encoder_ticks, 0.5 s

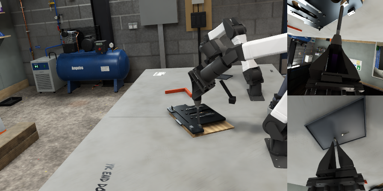R joints -55 31 86 63 90 -104, 266 -662 28, 0 0 -100, -76 64 0, 9. L joints 28 -27 130 24 90 0, 345 152 156, 70 -37 -61, 46 89 0, 30. Camera 276 1222 540, 25 -91 -32, -97 -23 -10
1427,2404,3026,2759,3072,860,9,2361,1746,3533,2317,3072,2048,30

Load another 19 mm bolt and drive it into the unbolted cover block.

1427,2399,3042,2753,3070,811,9,2361,1746,3533,2317,3072,2048,19
